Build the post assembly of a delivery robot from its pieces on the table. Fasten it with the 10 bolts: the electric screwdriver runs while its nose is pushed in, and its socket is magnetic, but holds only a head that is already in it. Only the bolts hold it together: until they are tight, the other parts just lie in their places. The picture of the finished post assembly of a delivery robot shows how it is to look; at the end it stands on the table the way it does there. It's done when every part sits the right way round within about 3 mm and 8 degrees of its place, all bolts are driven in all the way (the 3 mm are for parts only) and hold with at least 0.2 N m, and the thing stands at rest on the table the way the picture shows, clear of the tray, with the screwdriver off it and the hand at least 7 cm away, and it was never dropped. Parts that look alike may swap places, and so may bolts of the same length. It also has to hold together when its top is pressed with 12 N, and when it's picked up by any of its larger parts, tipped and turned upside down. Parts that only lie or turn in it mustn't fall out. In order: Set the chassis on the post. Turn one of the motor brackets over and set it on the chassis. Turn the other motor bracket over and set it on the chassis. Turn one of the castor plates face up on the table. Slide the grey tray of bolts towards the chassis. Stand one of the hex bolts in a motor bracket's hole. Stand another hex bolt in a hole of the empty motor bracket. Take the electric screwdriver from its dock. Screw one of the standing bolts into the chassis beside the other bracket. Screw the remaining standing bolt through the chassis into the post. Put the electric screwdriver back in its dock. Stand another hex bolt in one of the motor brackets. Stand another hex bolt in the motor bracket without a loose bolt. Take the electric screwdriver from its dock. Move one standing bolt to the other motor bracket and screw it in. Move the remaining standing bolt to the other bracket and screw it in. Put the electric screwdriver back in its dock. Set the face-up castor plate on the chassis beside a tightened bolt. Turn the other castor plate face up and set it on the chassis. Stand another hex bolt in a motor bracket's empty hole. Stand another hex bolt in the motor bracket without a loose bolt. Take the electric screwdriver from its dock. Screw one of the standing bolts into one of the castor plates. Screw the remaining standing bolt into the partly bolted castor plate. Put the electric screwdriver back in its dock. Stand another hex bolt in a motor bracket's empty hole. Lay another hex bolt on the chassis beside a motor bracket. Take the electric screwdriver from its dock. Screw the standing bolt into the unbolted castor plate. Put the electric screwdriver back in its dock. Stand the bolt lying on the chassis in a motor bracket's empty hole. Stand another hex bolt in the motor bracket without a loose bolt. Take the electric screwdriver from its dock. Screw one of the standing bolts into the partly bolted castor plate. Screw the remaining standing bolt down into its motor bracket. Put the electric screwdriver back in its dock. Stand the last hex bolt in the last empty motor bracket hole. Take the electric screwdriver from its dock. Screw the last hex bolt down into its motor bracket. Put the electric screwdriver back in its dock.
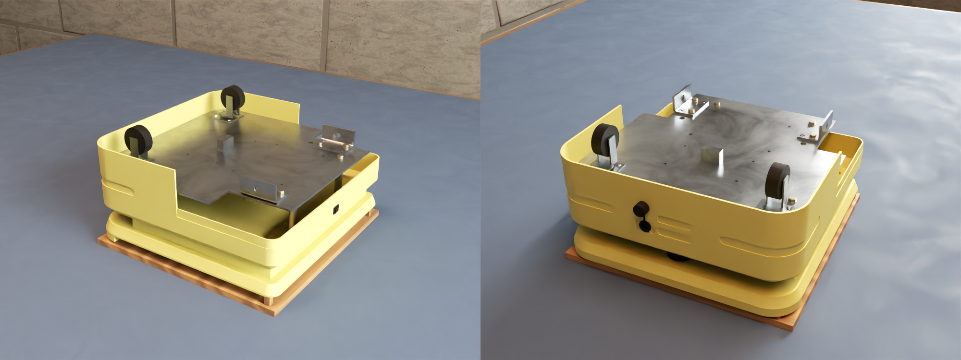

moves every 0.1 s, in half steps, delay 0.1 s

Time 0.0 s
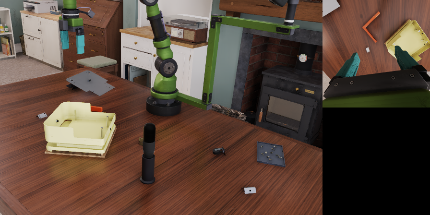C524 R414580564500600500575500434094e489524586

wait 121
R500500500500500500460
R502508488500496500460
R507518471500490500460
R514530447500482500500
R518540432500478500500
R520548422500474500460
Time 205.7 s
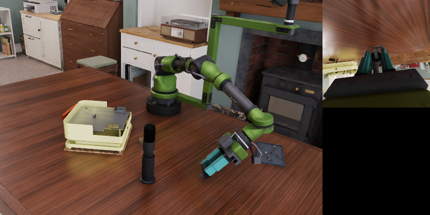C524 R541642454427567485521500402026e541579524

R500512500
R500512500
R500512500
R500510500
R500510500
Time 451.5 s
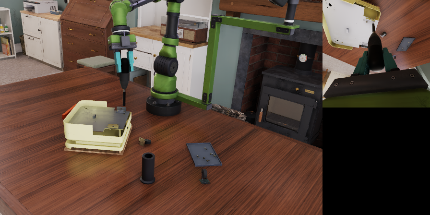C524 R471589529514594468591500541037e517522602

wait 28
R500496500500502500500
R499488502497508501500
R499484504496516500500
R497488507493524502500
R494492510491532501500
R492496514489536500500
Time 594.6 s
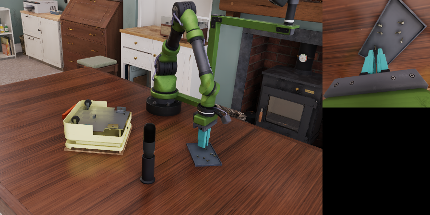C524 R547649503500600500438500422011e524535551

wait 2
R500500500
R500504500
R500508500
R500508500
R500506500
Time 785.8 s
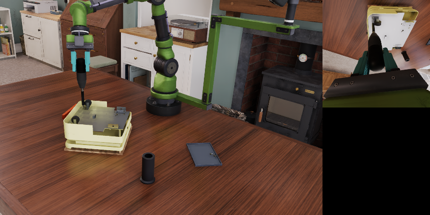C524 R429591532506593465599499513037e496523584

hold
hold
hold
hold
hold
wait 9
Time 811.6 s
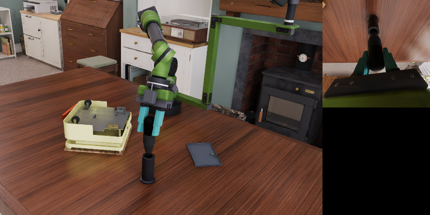C524 R495610450485593467590500457037e492541544

R500506500
R500506500
R500506500
R500508500
R502508501
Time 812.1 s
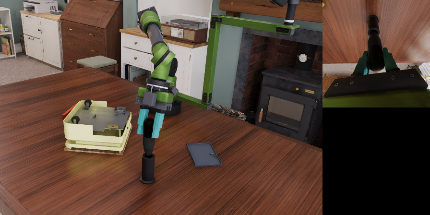C524 R495612450485593467590500457037e491542544

R500508500
R500506500
R499506502
R499504502
R500504500
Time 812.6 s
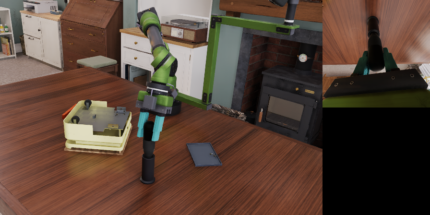C524 R495614450485593467590500457037e491542543

R500504500
R500504500
R500504500
R500506500
R500498500
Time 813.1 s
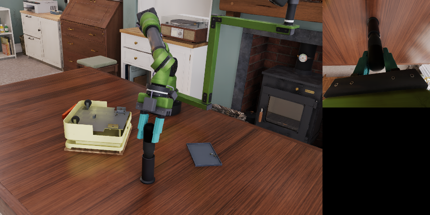C524 R495616450485593467590500457037e491542543

R500498500500500500500
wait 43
R500500500500500500523
hold
hold
hold
hold
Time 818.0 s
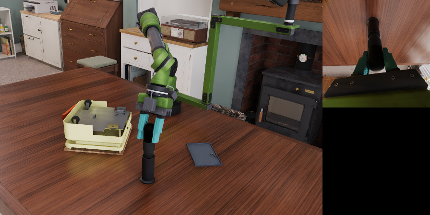C524 R495616450485593467590500457041e491543543

hold
R500498500
R500478500
R500454500502500501500
R500432500
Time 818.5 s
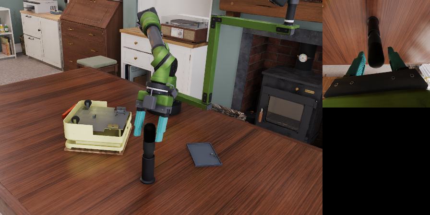C524 R495612450485593467590500457060e491542543

R498424506
R484442530508500497500
R468474561518498492460
R456500581523498490460
R452512591525498490460
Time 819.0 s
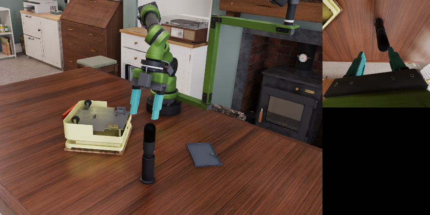C524 R491599458488596475591500457059e492538549

R450518596525498490460
R452518597526498489474
R452520597528498489500
R454520598528498489500
R453522600526498489500
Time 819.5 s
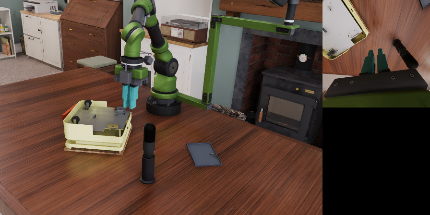C524 R478604484498600498591501459011e487532560

R455522600526498489500
R455524599528498489500
R458524597526498489500
R462522588523498490500
R468520578521498491500
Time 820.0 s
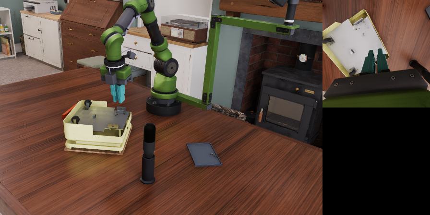C524 R467609509508598520592500461011e485530568

R475518559517498494500
R484514541512500496500
R492508521
R497504507
hold
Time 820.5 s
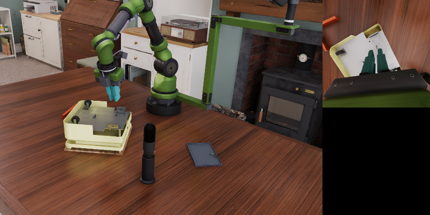C524 R462613521512595530593500462011e483530571

hold
Re534494479
hold
hold
hold
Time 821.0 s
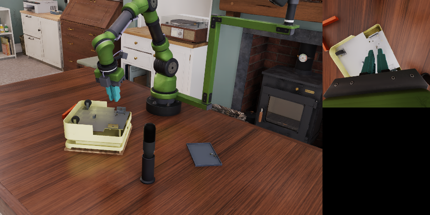C524 R462613521512594530593500462011e487529568

hold
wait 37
R501504503
R505520510
R508536518500502500500
R510550523500504500500
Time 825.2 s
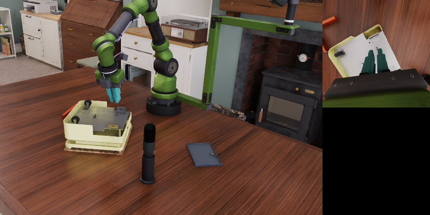C524 R463616522512595530593500462011e487529568

R511554521500506500500
R507546516
R503534508
R501518503
hold
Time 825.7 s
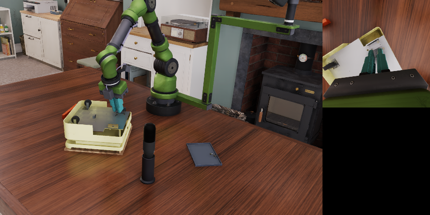C524 R465627526513594530591500459011e486530568

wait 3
R500502500
R500504500
R500508500
R500508500
R500506500
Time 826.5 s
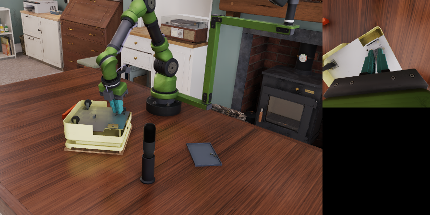C524 R465628526513595530591500459011e485530567

R500504500
R500506500
R500506500
R500506500
R500506500
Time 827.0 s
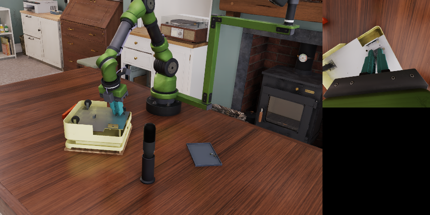C524 R465630526513595530591500459011e485531567

R500500500
hold
hold
hold
hold
hold
R500500500500500500489
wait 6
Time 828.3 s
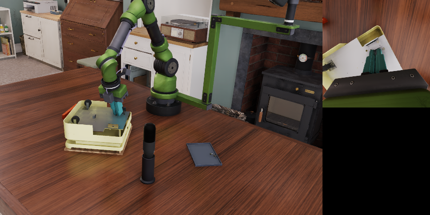C524 R465630526513595530591500459006e484531566

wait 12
R500492500500502500500
R500478500497504501500
R499474497494512504500
R500482496491520507500
R500490494490528509500
R500492494488532508500
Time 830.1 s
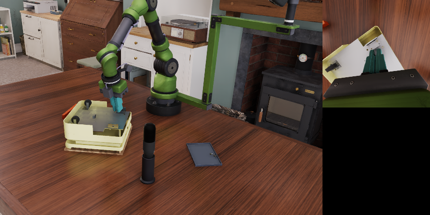C524 R465626526513596525588501452006e487528569

R502492490486534508500
R501494487485534505500
R501494487485534505500
R501496487485534505500
R501496486486534503500
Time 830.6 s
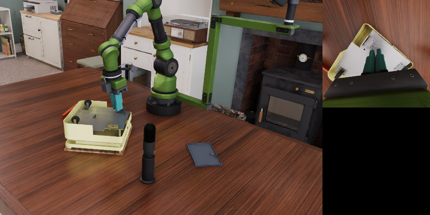C524 R465624523512599509569499427006e492526574

R501496486487534501500
R501496486487534501500
R501496486485534501500
R501498486486534499500
R501498486486534499500
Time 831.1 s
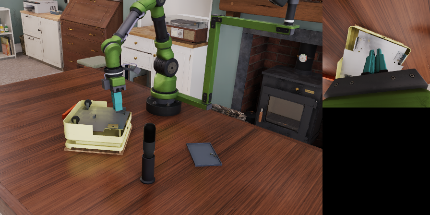C524 R465623519510599493543489410006e496524578

R501496486484534496500
R501496486485534494500
R501498486485532494500
R503498486485532494500
R501498486486532492500
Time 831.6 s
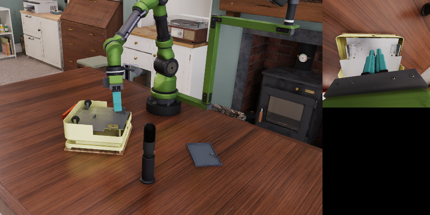C524 R466622515509597477513476404006e498523581

R501496486484532492500
R501496486485532490500
R501496486485532490500
R501498486485532488500
R501498486484532487500
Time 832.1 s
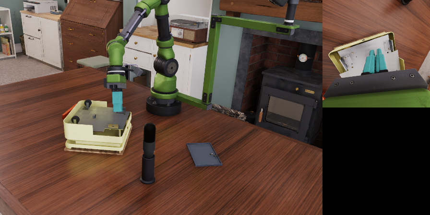C524 R466622511507592461482463409006e501522583

R501496486484530487500
R503496486484528485500
R501496486485528483500
R501498486485530483500
R501498486483528483500
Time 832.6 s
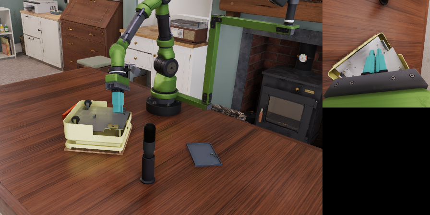C524 R467621508506584446453455424006e501522584

R503496486484528481500
R501496486484526481500
R501498486484526481500
R501498487483526478500
R502496488483524476500
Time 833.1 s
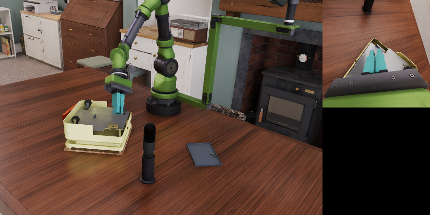C524 R467620504504574433428456446006e500522584

R501496486483524476500
R501498486483524476500
R502498488483522476500
R501498487483522476500
R501500487482520474500
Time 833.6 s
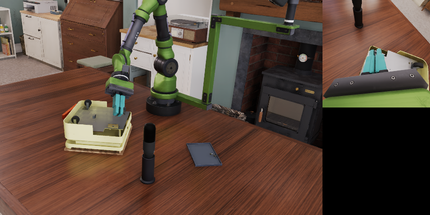C524 R467619500503562422410467470006e497523582

R502500488482520474500
R502502490482518474500
R501504492483518472500
R498504495485516473500
R500504496485514477500
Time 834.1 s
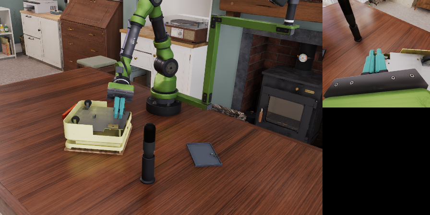C524 R468620497502548413401488491006e491525579

R501510498489510483500
R503522499495504492500
R500524500
hold
hold
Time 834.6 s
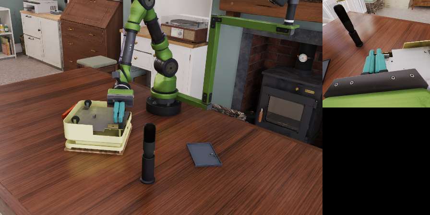C524 R468624497501541409400500499006e484528575

hold
hold
Re524498477
hold
hold
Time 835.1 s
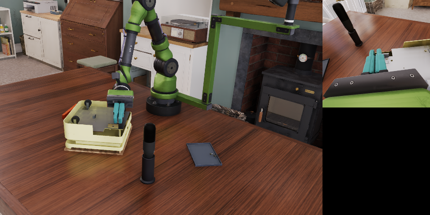C524 R468624497501541409400500499006e485528573

hold
hold
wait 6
R500504500
R497508501
R497510501
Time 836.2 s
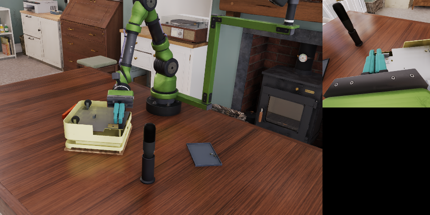C524 R468624497501541409400500499006e486528571

R500510500
R500508500
R499508502
R499508502
R501508503
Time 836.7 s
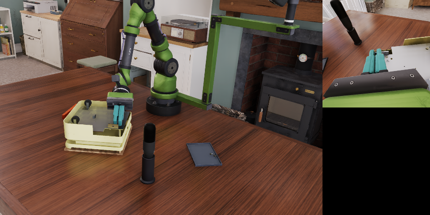C524 R467627497501541409400500499006e484530570

hold
R500504500
R500504500
R500506500
R500500500500500500500
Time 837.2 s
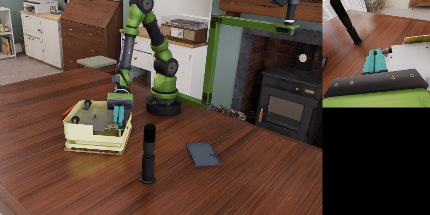C524 R467627498501541409400500499006e483530569

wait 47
R500500500500500500514
R500500500500500500506
hold
hold
hold
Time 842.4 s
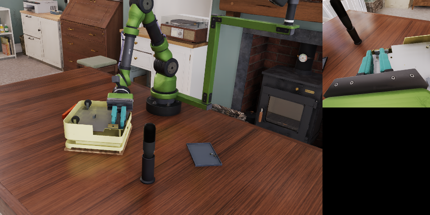C524 R467627498501541409400500499020e483530569

hold
R499496502
R499478508
R504460512500498500500
R524454499501488498500
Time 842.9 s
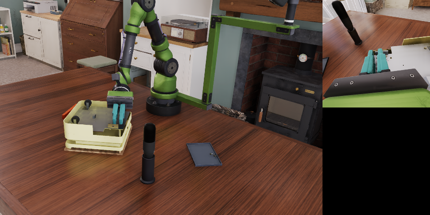C524 R468623499502541409400500498012e487528573

R548460482502478494503
R567470472503470493500
R575482471505466493500
R580492475506464496500
R580496482506462496497
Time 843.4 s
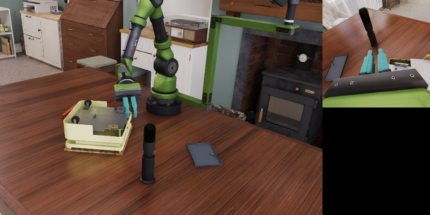C524 R482616494524543413403505475015e493525576

R578500487508462497500
R576502491510464497500
R577504495511464498506
R575506501511464498500
R571510506513464501500
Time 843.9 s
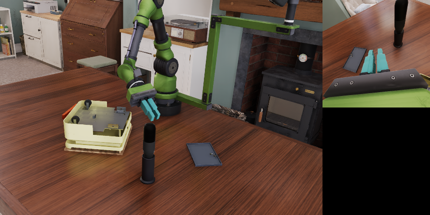C524 R503617491552549430417510445011e493526573

R568510507512464502500
R563510509513466505500
R561512515514466508500
R557514518513466510500
R553514518513468510500
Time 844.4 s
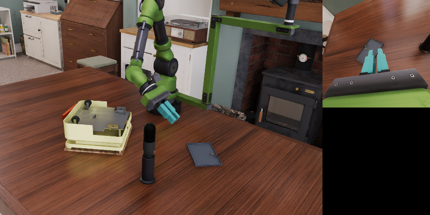C524 R520620494568559457438515423011e494527568

R548516519515468512500
R546516520514468514500
R541516520513468516500
R536516518512470518500
R530516516510472519500
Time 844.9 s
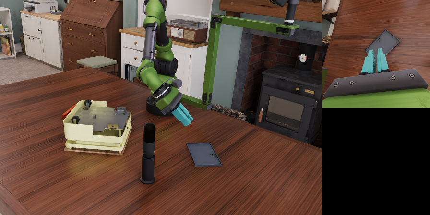C524 R532624499569571485460520410011e497528563

R528516515508472523500
R525516512508472524500
R522514509505472526500
R518512505505474526500
R516512502503476527500
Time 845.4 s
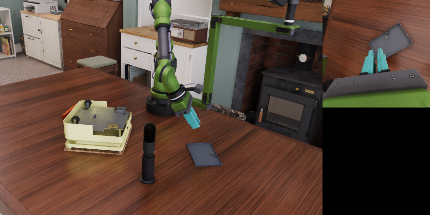C524 R539628502552585507480520404011e503530558

R517510496499476530500
R516508491495476530500
R516506487493478529500
R518506481491480529500
R520504476489480528500
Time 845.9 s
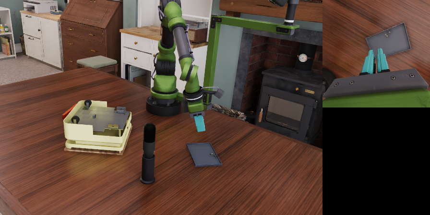C524 R543630500526596513496514401011e511531554

R522502472485482528500
R522502472484484526500
R523506475486486520500
R516514481488490515500
R511520487491494507500
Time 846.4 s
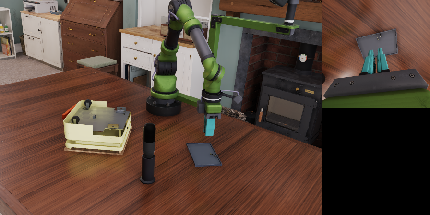C524 R549632493502600503509503400011e520533552

R505514493497498503500
hold
R500500500
hold
Re514498508
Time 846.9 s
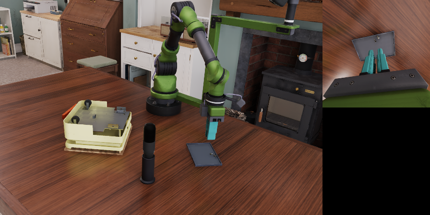C524 R550634491500600500511500401011e522534550

hold
hold
hold
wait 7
R500514500
R500534500
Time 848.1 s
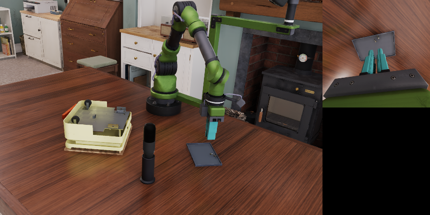C524 R550634491500600500511500401011e524534551

R500552500
R500560500
R500554500497498501500
R500542500
R500524500500500500500
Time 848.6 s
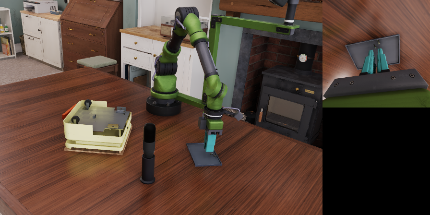C524 R550647492499600500512500401011e526539546

hold
R500500500
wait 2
R500502500
R500506500
R500508500
